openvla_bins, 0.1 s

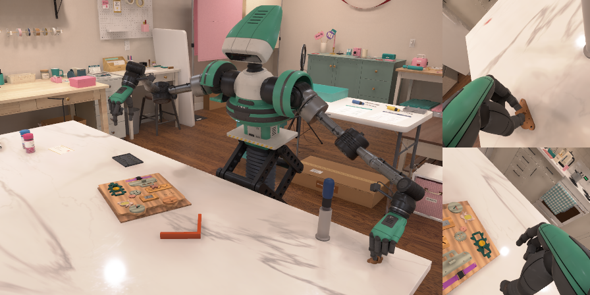R -399 -111 1595, -2 94 33, -52 27 -81, 46, tips 15 5 124, 15 88 125, 6 43 74, -10 40 66, -21 39 60. L 468 324 1176, -1 94 33, 78 -20 59, 0, tips 15 -38 124, 16 -56 125, 6 -45 63, -10 -43 56, -22 -42 51. Base. Camera 713, 2 -94 -34

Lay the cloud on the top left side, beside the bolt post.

128 128 128 128 128 128 123 128 128 128 128 128 128 128 128 128 128 128 128 128 128 128 128 123 126 128 128 128 1 128 128 128 128 128 128 128 128 128 128 128 128 128 128 128 128 128 128
